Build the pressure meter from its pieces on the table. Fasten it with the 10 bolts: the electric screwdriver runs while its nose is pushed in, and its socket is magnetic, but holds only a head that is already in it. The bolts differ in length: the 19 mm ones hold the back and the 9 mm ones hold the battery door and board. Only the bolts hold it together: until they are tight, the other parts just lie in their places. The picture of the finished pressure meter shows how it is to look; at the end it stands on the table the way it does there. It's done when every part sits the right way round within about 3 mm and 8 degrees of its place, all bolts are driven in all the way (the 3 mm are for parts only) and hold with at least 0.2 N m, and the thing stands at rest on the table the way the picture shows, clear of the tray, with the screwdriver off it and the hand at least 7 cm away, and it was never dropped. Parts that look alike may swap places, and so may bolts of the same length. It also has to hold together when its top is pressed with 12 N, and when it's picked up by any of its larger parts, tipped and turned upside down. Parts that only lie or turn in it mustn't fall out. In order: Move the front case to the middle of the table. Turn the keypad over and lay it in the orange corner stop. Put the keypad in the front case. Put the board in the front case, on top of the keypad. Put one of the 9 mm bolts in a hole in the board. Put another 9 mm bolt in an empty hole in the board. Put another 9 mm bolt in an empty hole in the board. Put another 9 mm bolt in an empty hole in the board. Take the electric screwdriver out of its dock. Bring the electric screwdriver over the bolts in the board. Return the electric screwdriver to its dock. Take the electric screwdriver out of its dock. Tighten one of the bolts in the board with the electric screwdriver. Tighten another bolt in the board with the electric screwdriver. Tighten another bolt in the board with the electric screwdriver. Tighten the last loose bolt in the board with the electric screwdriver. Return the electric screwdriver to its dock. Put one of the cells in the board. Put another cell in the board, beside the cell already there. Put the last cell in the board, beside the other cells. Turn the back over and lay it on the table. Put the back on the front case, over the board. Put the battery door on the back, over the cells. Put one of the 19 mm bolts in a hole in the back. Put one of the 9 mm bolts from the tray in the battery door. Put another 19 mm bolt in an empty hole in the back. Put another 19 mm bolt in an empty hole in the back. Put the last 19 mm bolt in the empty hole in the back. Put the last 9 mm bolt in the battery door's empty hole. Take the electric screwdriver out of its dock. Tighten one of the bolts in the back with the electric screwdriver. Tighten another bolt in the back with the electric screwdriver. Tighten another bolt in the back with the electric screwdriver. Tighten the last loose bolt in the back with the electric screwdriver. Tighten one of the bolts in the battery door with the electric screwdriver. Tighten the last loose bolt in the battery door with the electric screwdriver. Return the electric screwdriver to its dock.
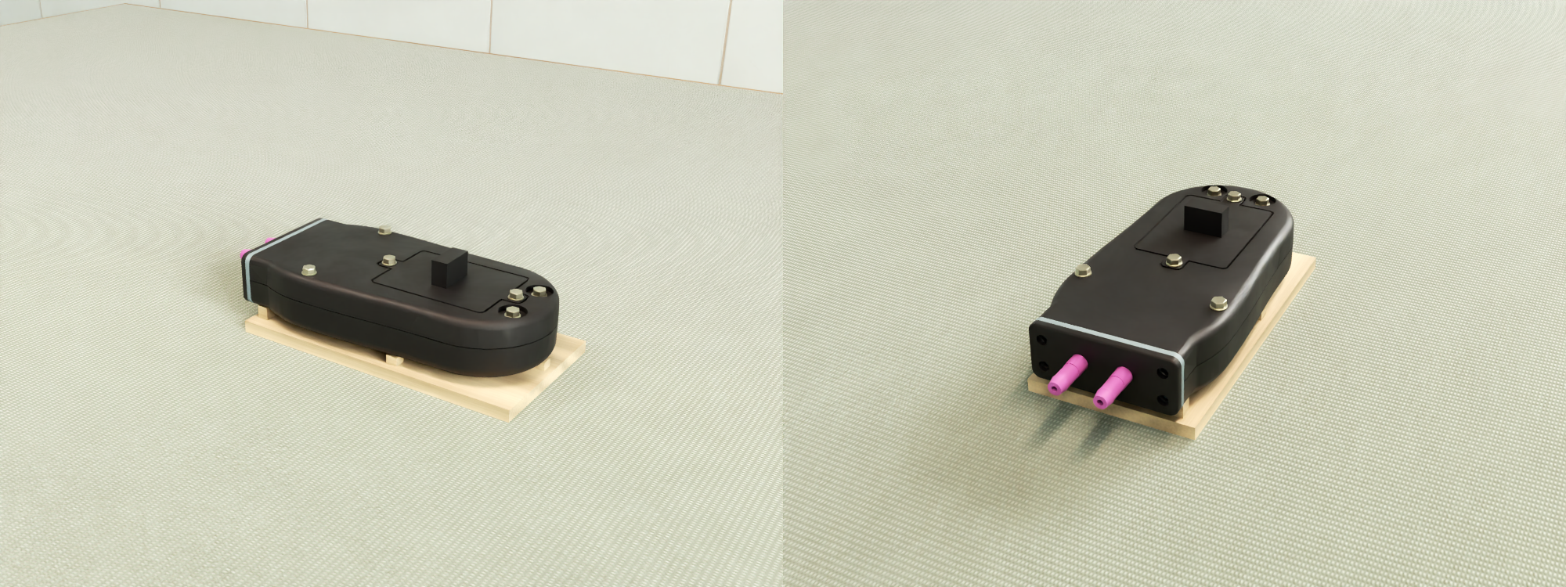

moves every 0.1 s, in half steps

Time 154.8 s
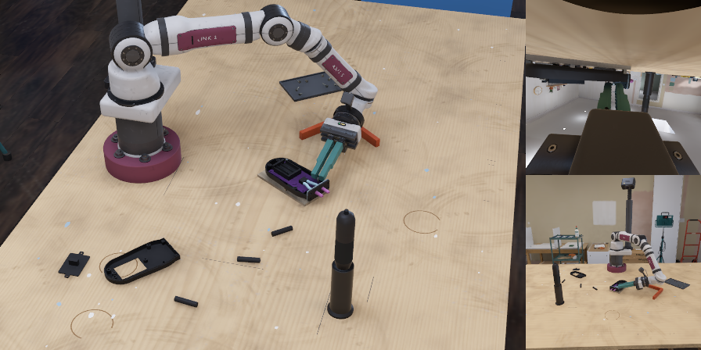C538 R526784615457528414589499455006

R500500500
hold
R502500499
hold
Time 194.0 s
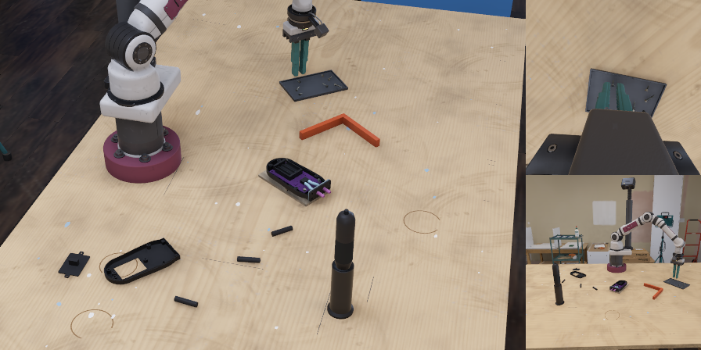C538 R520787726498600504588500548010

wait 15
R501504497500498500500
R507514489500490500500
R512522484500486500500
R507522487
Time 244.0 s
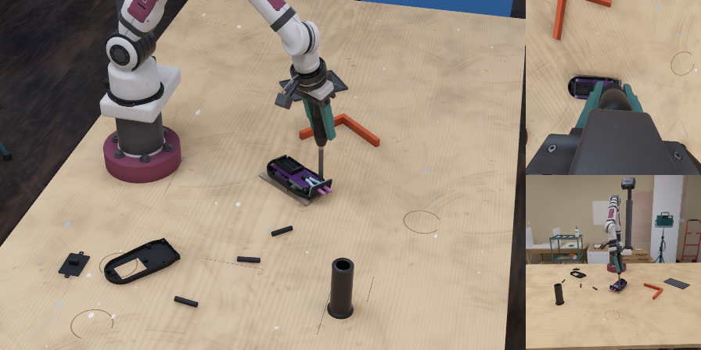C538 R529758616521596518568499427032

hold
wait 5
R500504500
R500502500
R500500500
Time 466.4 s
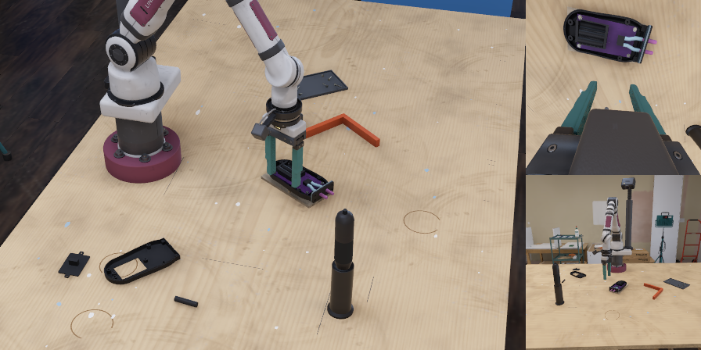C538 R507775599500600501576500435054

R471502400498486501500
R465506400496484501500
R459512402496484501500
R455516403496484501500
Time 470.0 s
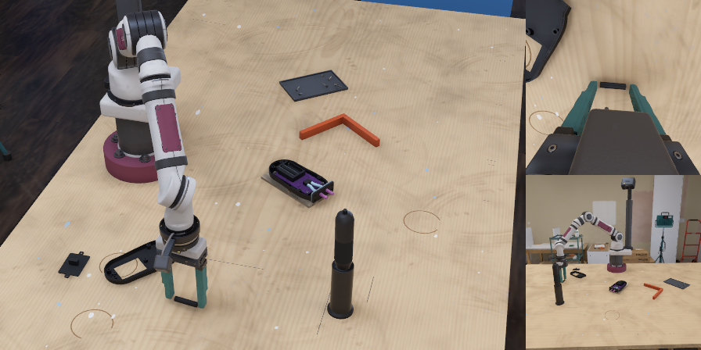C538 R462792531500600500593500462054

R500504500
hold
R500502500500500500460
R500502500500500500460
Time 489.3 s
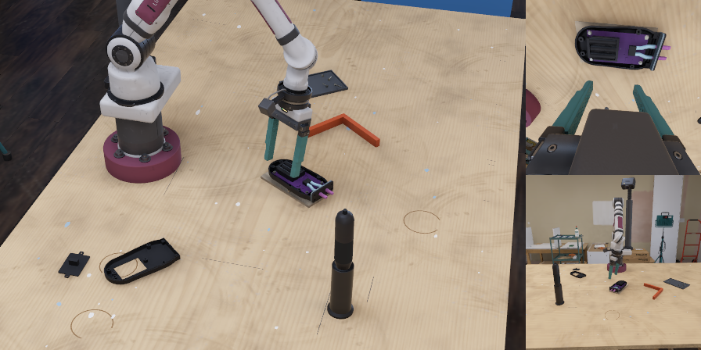C538 R505775608483598486567501425075

R436494396471506534500
R433496397468504537500
R421498401466504540500
R413500408464506540500
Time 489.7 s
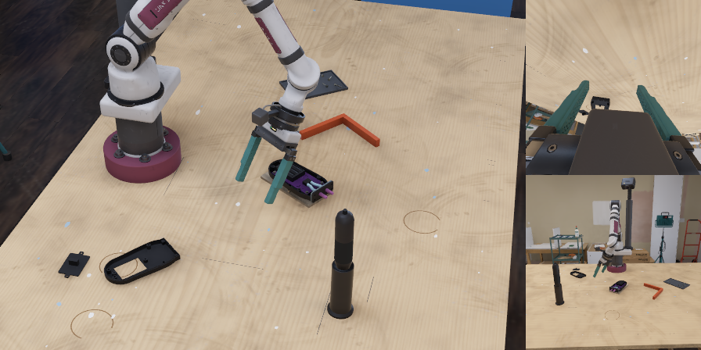C538 R490774588458585468563502423080

R405502416464506540500
R402504428466504540500
R400508435468504539500
R402512440469504537500
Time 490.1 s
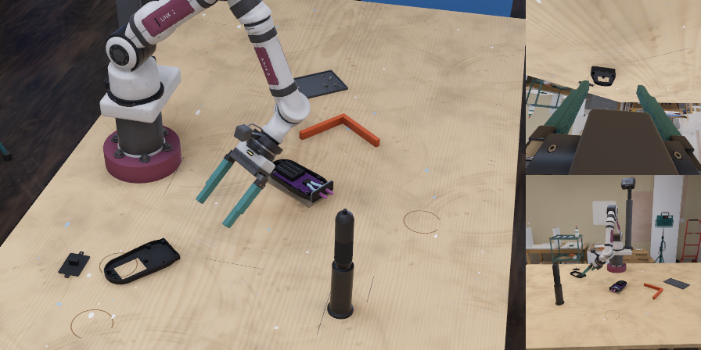C538 R470776573437562454560501420080

R401516451473504534500
R405518463477504528500
R416516472482502522500
R431518480486502517500
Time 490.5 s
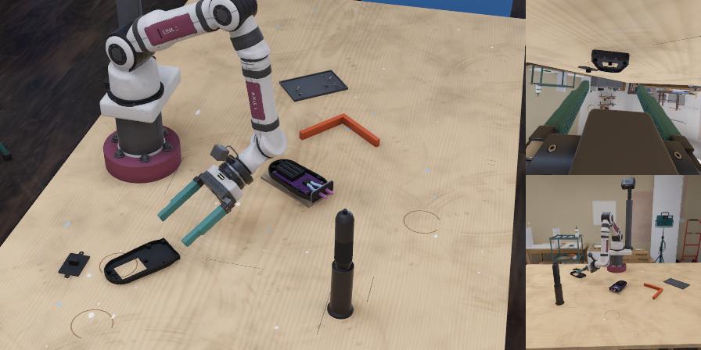C538 R452779565426542448557500418080

R454526485491500511500
R474526491494500506500
R489516497
hold
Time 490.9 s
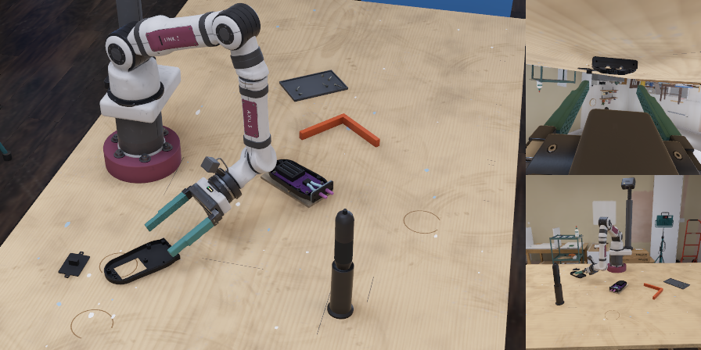C538 R447783564424537447557499418080

hold
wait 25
R497508497501500502500
R490520495
R487528493
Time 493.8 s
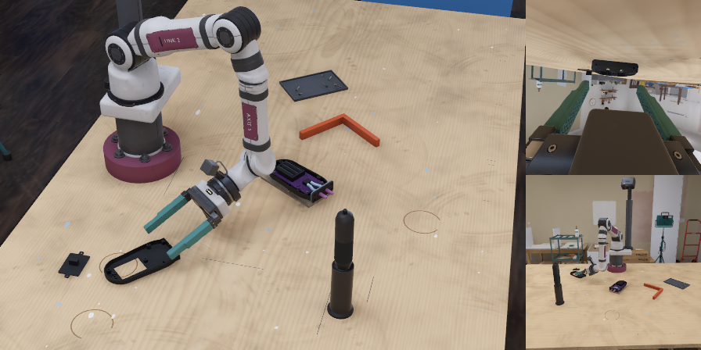C538 R446785563424537447557500418080

R490528495
R492524494
R492520496
R495514497
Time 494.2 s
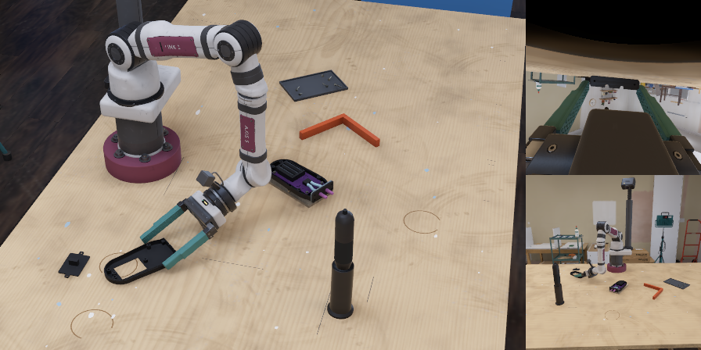C538 R444790562424537447557500418080

R497508499500500500460
R500504500500500500460
R500502500500500500460
R500502500500500500490
R500502500500500500490
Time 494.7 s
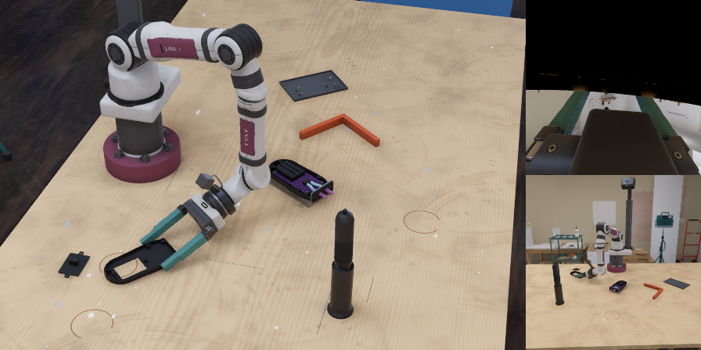C538 R444791562423536447557500418073

R500502500502500499490
hold
hold
R500502500500500500500
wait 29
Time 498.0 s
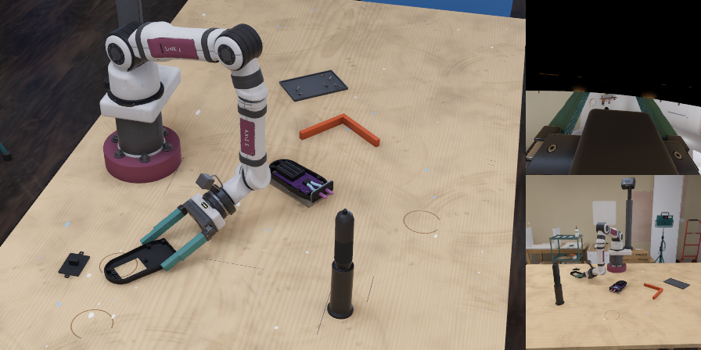C538 R444791562423536447557500418073

R500490500496504495500
R500470500488510489500
R501458502476518482500
R503456503466528477500
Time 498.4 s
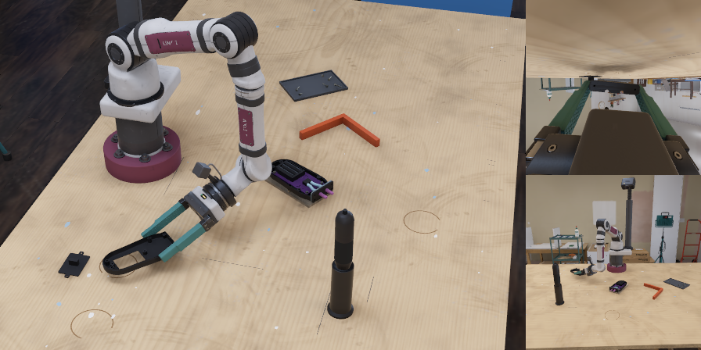C538 R444785562422538450548485414073

R506460505459534475500
R510466505458534473500
R511470507458534473500
R511472507458536473500
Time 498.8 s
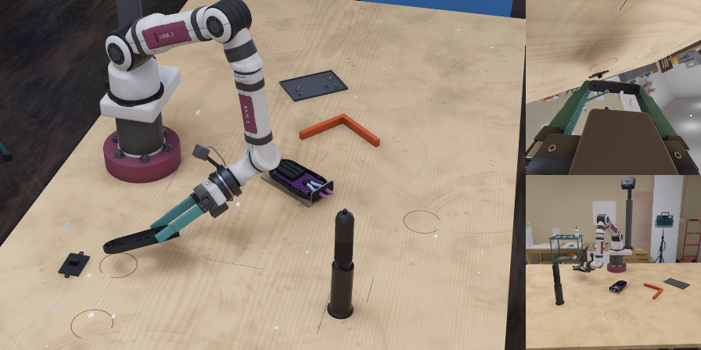C538 R446778564419540458520451415073

R509474508459536475500
R508476506461536474500
R510476505461538474500
R512478505461540474500
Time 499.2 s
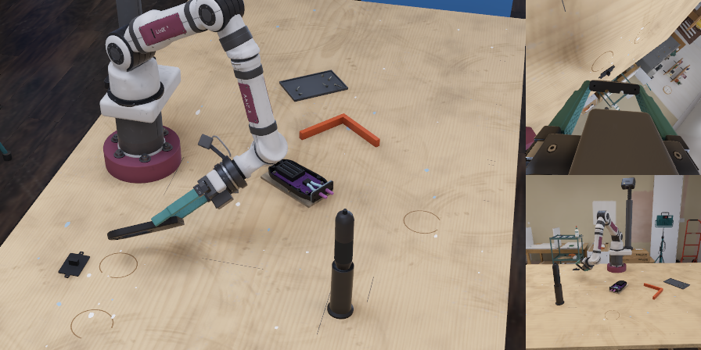C538 R448773565417545468486428432073

R512478505461540476500
R512478505461540476500
R514480506462540478500
R514482510462542478500
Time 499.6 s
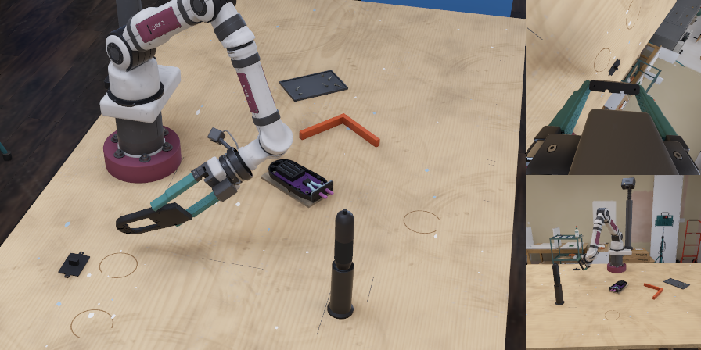C538 R451769567417552479457417463073

R514482510464544480500
R514480510464546480500
R515480508465546482500
R515482508467546481500
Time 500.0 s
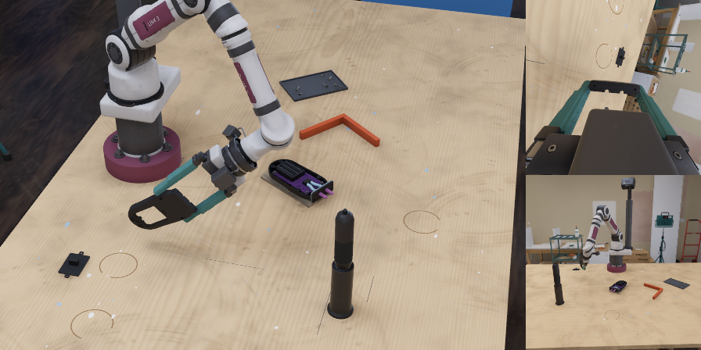C538 R454765569421560492439421503073

R515484508467548483500
R515484508467548483500
R518484509470548484500
R519486509471550486500
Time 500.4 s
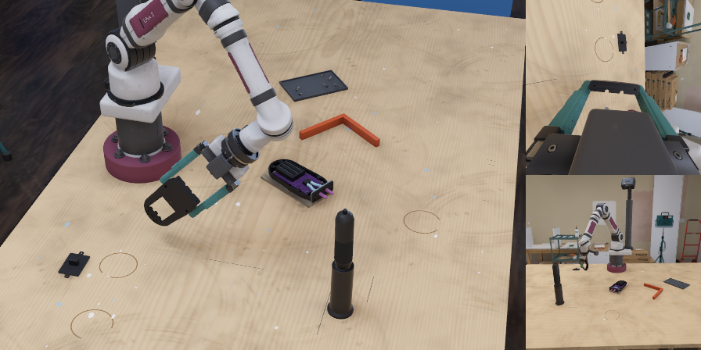C538 R458761571428569504438434542073

R522488510473552487500
R522486510473554487500
R522488510476554489500
R523490512476554491500
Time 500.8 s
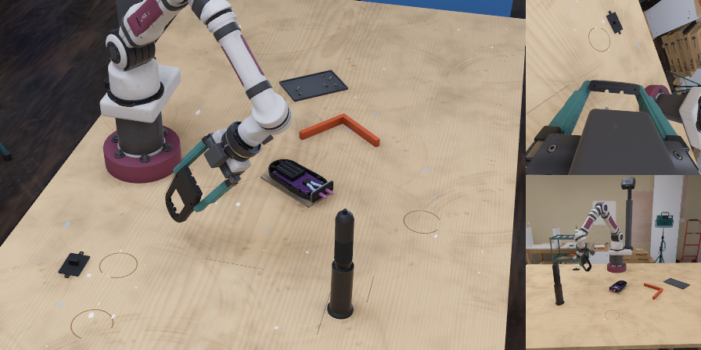C538 R463759573438577516457449575073

R523492512479556494500
R523492512481558493500
R525496513484558495500
R527496513485558498500
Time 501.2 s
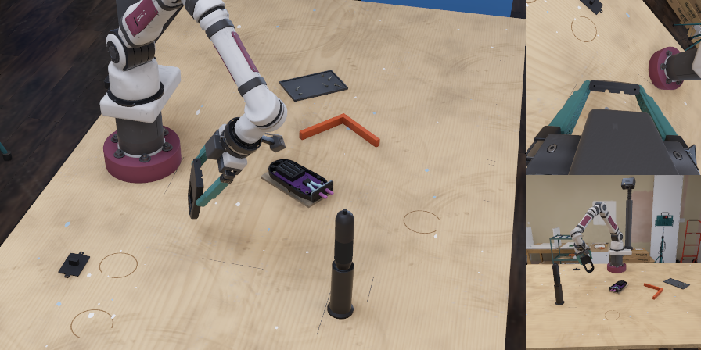C538 R468758575451582529491462592073

R526498515488560502500
R524500516490560501500
R524502516494560502500
R526502517497560505500
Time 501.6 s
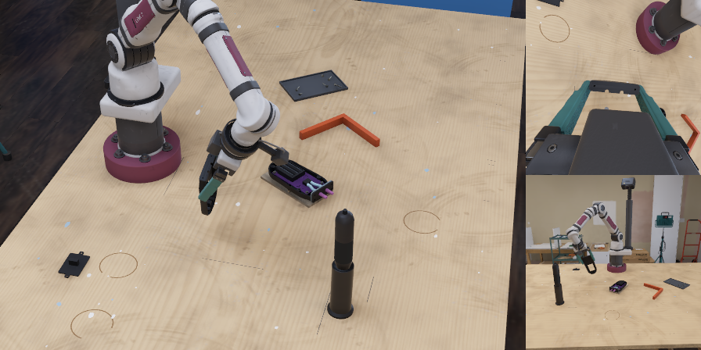C538 R473758578465583542533469589073

R528504516500560508500
R529508518502558512500
R529510518504558513500
R527512521509558514500
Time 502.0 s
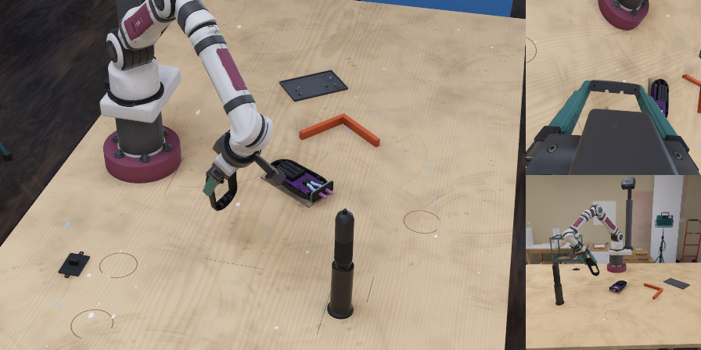C538 R479759582478580556570472566073

R529516520512558517500
R529520518514556519500
R527522519515554522500
R527524519518552524500
